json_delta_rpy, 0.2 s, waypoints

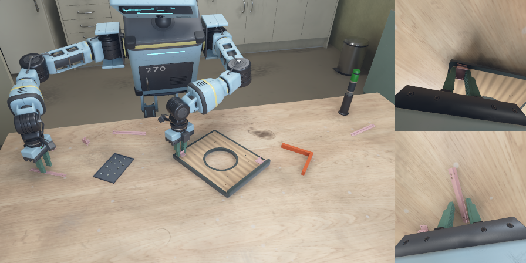R 532 -527 34, 0 0 -100, 92 -40 0, 28. L 543 4 35, 1 1 -100, -54 84 0, 21. Base. Camera 1522 -96 876, -79 14 -60, 18 98 -1

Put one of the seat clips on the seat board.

{"left": {"position": {"x": -0.2, "y": -0.1, "z": -2.0}, "grip": 0.14}}
